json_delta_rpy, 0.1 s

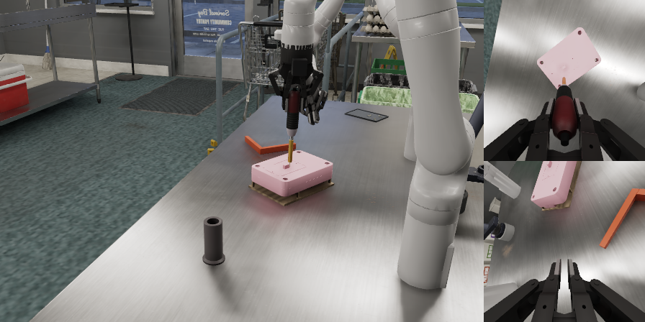R 406 -310 106, -30 67 -68, 81 -20 -55, 10. L 389 87 264, 3 -8 -100, -92 -38 1, 29. Camera 152 1186 579, 29 -87 -39, -95 -32 0

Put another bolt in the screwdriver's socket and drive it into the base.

{"right": {"position": {"x": -0.8, "y": -11.0, "z": -1.1}, "rotation": {"roll": -3.0, "pitch": 3.2, "yaw": -4.1}}, "left": {"position": {"x": 1.2, "y": 7.4, "z": -3.1}, "rotation": {"roll": 0.7, "pitch": 0.2, "yaw": 0.3}, "grip": 0.00}}
